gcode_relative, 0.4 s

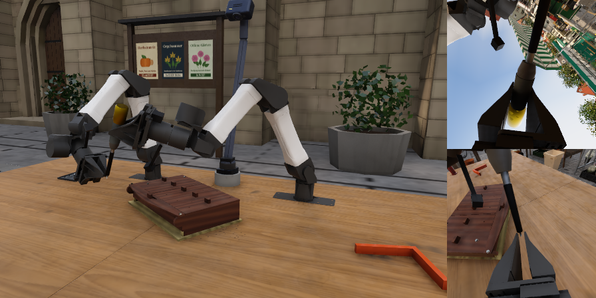R 405 -231 115, 34 79 -50, 93 -37 4, 12. L 429 -162 246, 40 -85 33, 91 33 -27, 29. Camera 1119 433 368, -91 -37 -19, -38 93 1

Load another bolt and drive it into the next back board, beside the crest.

T1 G91 G1 X-3.7 Y-11.1 Z-8.4 A-5.2 B-5.0 C2.2 S16.9
T2 G91 G1 X-30.6 Y15.7 Z19.7 A7.0 B-5.6 C-7.9 S24.3
